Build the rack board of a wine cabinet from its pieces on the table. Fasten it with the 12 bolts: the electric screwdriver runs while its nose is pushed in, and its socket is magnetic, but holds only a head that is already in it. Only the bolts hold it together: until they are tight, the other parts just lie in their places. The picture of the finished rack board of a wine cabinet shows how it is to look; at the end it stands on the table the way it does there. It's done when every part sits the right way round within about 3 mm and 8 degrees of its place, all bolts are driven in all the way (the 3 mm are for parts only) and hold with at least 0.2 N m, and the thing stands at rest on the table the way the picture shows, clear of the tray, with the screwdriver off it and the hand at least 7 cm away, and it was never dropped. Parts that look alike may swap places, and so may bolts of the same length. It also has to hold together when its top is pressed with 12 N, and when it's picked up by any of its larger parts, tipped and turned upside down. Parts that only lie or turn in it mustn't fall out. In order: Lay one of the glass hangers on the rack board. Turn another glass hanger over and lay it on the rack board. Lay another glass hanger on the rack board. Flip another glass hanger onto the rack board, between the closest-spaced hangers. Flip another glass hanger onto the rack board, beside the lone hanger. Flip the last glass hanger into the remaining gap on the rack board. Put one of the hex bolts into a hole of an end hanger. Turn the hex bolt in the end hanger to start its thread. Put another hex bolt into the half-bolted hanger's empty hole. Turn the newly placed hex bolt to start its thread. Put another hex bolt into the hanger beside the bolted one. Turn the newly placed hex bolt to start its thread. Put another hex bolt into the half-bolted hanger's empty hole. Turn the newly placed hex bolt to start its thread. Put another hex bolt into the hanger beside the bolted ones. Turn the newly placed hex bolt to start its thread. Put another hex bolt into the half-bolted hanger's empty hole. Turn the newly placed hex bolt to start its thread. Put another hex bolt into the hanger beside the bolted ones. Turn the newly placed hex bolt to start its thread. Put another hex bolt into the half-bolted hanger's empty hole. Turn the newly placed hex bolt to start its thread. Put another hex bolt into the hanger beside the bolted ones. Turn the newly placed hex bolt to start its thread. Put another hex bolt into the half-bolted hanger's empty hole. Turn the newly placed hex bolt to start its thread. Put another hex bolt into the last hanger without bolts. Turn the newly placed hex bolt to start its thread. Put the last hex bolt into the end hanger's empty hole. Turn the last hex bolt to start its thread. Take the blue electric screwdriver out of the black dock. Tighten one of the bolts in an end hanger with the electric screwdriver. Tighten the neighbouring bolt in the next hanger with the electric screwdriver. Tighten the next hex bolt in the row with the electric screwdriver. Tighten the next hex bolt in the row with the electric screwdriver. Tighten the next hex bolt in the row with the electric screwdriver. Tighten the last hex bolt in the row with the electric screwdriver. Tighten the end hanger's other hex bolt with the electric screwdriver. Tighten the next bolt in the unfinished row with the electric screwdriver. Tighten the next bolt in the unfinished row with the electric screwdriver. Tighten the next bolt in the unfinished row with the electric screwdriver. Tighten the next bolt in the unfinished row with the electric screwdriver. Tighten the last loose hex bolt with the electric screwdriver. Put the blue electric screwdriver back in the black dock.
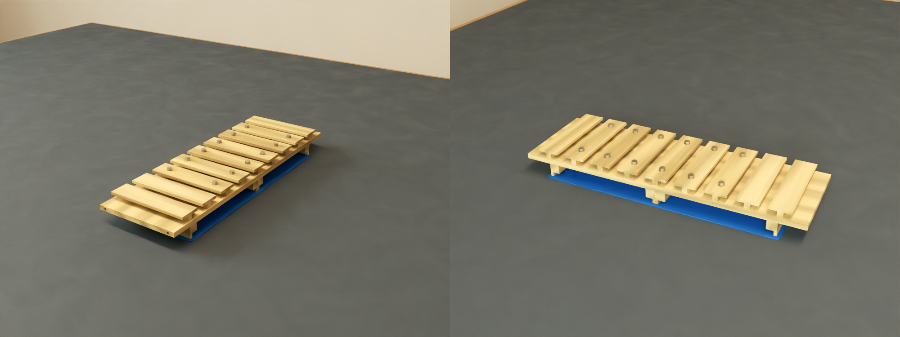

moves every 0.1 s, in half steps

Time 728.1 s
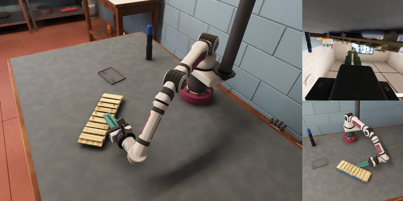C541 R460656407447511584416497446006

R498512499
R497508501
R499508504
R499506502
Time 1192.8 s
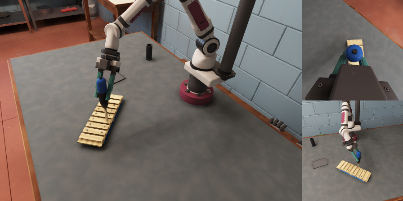C541 R459630404483582446406502533034

hold
R501508498
hold
hold
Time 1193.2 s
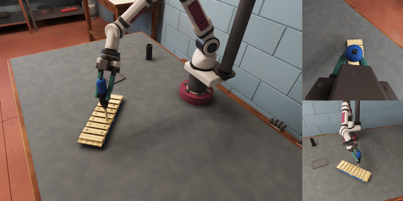C541 R459630404482583446406501533034

hold
hold
R500506500
hold
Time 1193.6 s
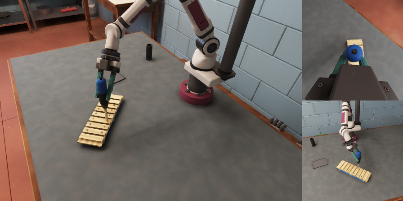C541 R459630404482582446406501533034

hold
hold
hold
hold
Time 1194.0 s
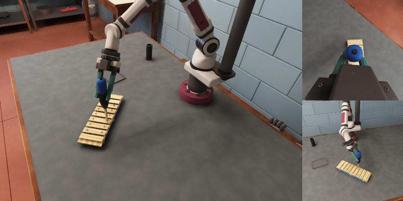C541 R459630404483582446405501532034

R498506499
hold
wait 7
R500504500
R500500500
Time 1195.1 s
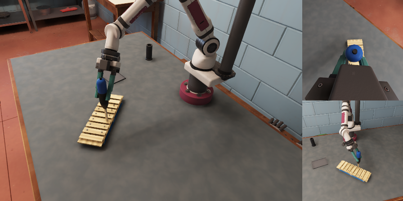C541 R459630404483582446406502533034

R500498500502494501500
R501498498502488501500
R500500500502488501500
R500498500
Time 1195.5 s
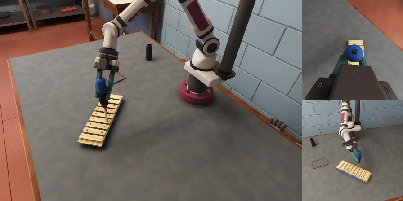C541 R459629403487583445404502527034

R500496500
R500494500
R500492500499498502500
hold
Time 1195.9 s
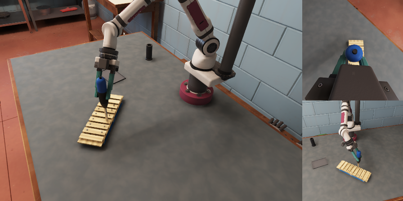C541 R459629403486583445403501526034

hold
hold
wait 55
R499494502
R499488502
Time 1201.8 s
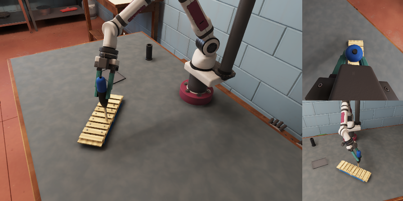C541 R459628403486583445403501526034

R501482509500502500500
R504478519500506500500
R505484526500508500500
R504492527501508498500
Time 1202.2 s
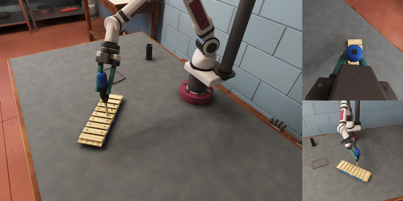C541 R459625407484582446405501530034

R503498525501506498500
R504500519500504500500
R503500510
R500500504500502500500
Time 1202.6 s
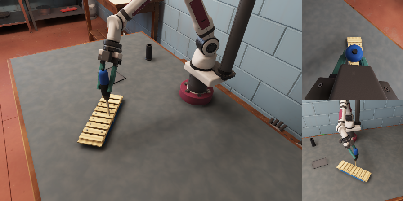C541 R460625410483583446405501532034

hold
R500498500
hold
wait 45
R501502503
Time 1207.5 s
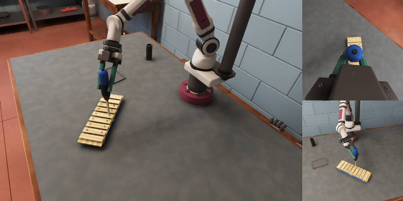C541 R460625410483583446406501533034

R502506505
R502508505
R502506505
R501504503
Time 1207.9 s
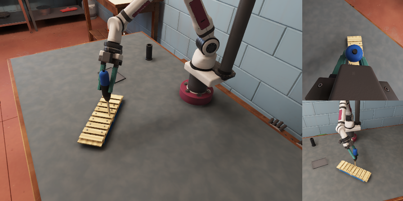C541 R460627411483583446406501533034

R499504502
R500502500
R500502500
hold
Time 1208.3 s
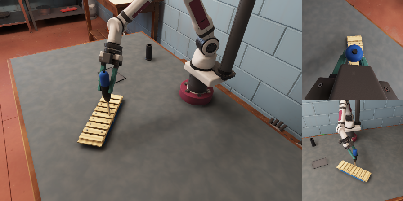C541 R460628411483583446406501533034

R500502500
hold
hold
R500502500
hold
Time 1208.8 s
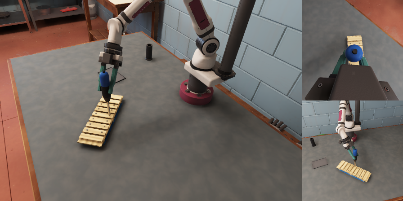C541 R460628411483583446406501533034

R500504500
hold
R500506500
hold
R500506500
hold
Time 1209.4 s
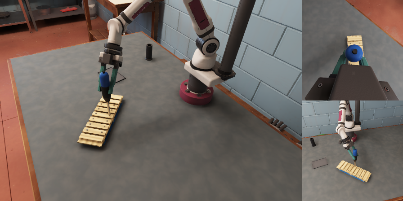C541 R460628411483583446406501533034

hold
hold
R500506500
hold
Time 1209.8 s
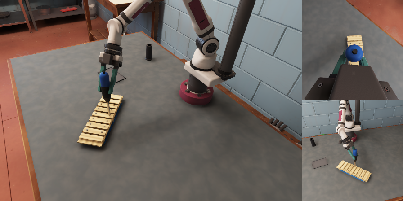C541 R460629411483583446406501533034

hold
hold
R500506500
hold
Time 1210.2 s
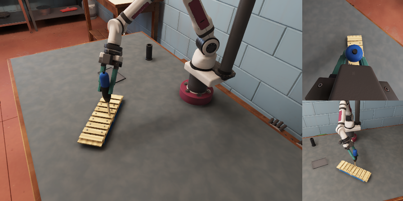C541 R460629411483583446406501533034

hold
hold
hold
R500506500
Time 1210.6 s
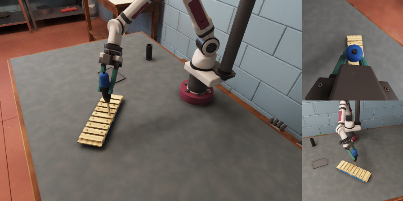C541 R460629411483583446406501533034

hold
hold
R500506500
hold
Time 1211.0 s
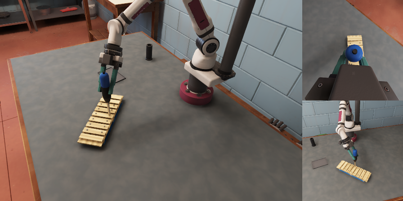C541 R460629412483582446406502533034

hold
R500506500
hold
hold
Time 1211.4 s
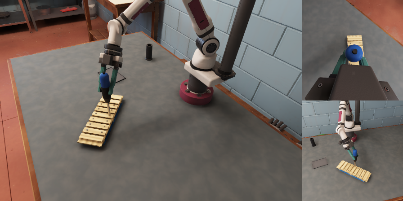C541 R460629412483582446406502533034

R500506500
hold
hold
R500506500
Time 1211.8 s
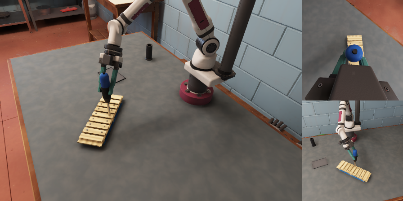C541 R460629412483582446406502533034

hold
hold
R500506500
hold
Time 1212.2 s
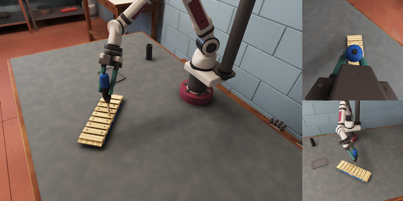C541 R460630412483582446406502533034

hold
R500506500
hold
hold
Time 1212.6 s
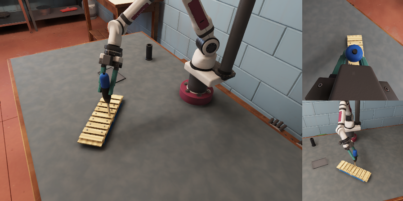C541 R460630412483582446406502533034

R500506500
hold
hold
R500506500
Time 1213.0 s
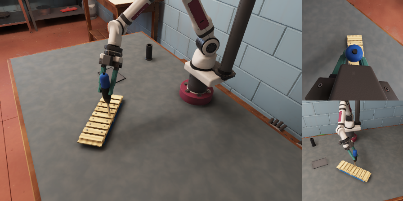C541 R460630412483582446406502533034

R500508500
hold
hold
hold
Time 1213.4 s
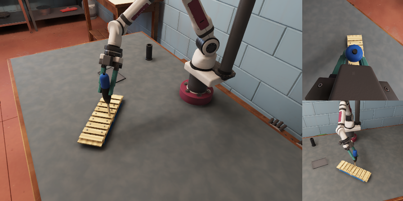C541 R460630412483582446406501533034

hold
hold
hold
hold
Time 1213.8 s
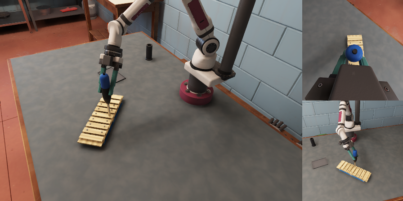C541 R460630412483582446406502533035

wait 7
R500504500
R500500500
R501498498502494501500
R501498498502488501500
R502500501500488500500
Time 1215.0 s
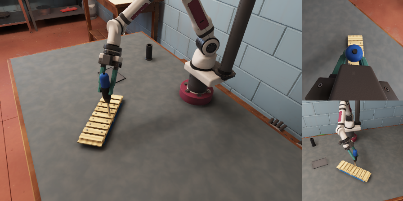C541 R460630411485583446404501529035

R500498500
R500496500500498500500
R500492500
hold
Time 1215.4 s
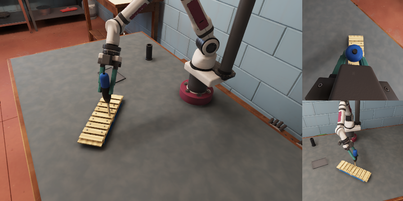C541 R460629411486583446403501526035

hold
hold
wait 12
R500496500
R500490500
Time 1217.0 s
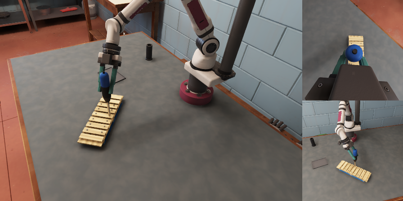C541 R460629411486583445404501526035

R500484504
R503480514500504500500
R504482523500506500500
R504488527500508500500
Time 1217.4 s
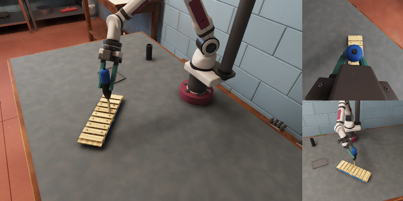C541 R461625414485583446404501529035

R505496526500506500500
R503500520500506500500
R501500513
R502500507
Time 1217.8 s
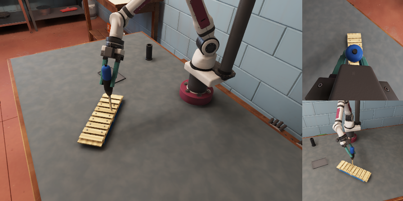C541 R461625418483583446405501532035

hold
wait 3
R499498502
hold
hold
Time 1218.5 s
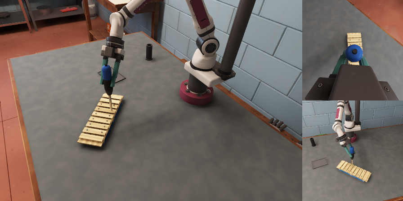C541 R462625419483583446405501532035

R500498500
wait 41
R501502503
R502508505
R502510505
R501506503
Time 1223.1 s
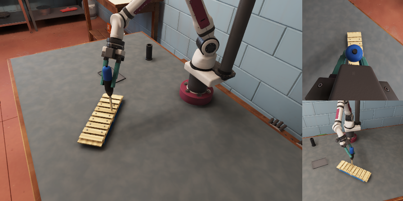C541 R462627419483583446405501532035

R499502502
R500500500
R500500500
R500502500
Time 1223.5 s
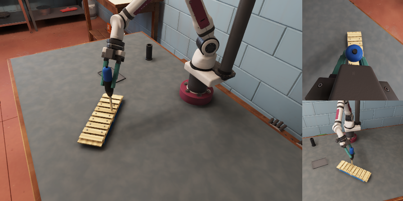C541 R462627419483583446405501532035

hold
R500502500
R500502500
hold
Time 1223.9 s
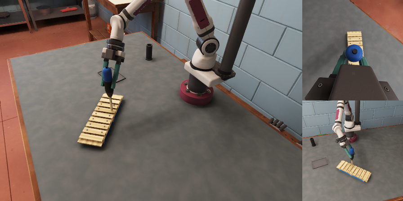C541 R462628419483583447405501532035

R500502500
hold
R500504500
hold
R500506500
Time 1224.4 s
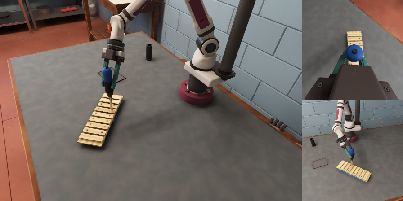C541 R462628419483583446405501532035

hold
hold
R500504500
R500506500
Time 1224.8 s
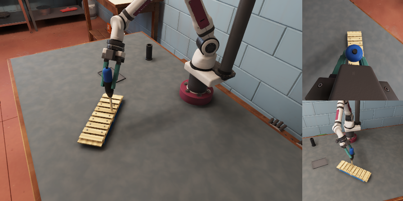C541 R462628419483583446405501532035

hold
hold
hold
hold
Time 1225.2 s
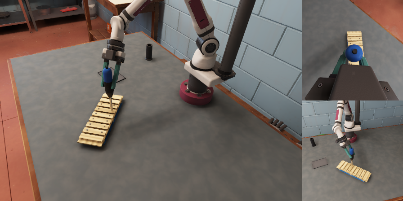C541 R462629419483583446405501532035

R500506500
hold
hold
hold
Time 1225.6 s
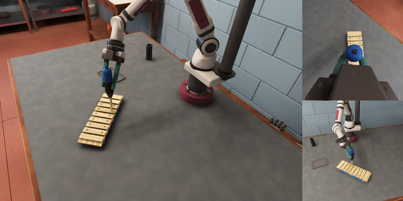C541 R462629419483582446405501532035

hold
R500506500
hold
hold
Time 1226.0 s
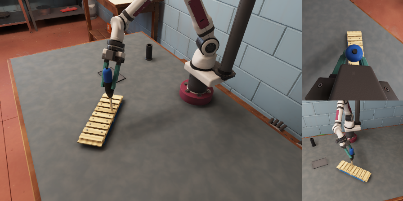C541 R462629419483582446405501532035

hold
R500506500
hold
hold
